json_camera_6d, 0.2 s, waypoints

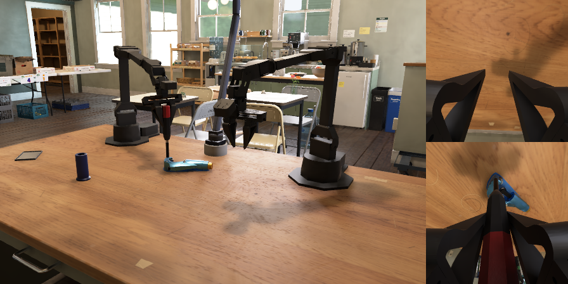R -174 -70 1323, 19 98 -7, 86 -13 49, 28. L 76 7 1031, -1 97 26, 84 15 -52, 34. Camera 450, 0 -96 -26
{"right": {"position": [-0.174, -0.070, 1.323], "rotation": [-0.466, 0.154, 0.871, 0.864, -0.133, 0.486], "gripper": 0.028}, "left": {"position": [0.076, 0.007, 1.031], "rotation": [0.539, -0.211, 0.816, 0.842, 0.151, -0.517], "gripper": 0.034}}

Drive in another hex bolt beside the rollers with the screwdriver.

{"right": {"position": [-0.174, -0.072, 1.323], "rotation": [-0.466, 0.154, 0.871, 0.864, -0.133, 0.486], "gripper": 0.018}, "left": {"position": [0.076, 0.007, 1.031], "rotation": [0.538, -0.212, 0.816, 0.843, 0.150, -0.517], "gripper": 0.034}}
